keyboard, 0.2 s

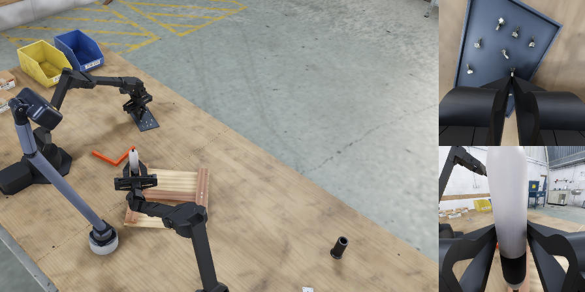R -201 1152 1084, -21 1 98, 98 -2 21, 32. L -252 1324 1547, 0 100 0, -65 0 -76, 2. Camera 1339, 7 69 72, 99 -10 0

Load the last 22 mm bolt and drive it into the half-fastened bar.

R> x10 L> x2
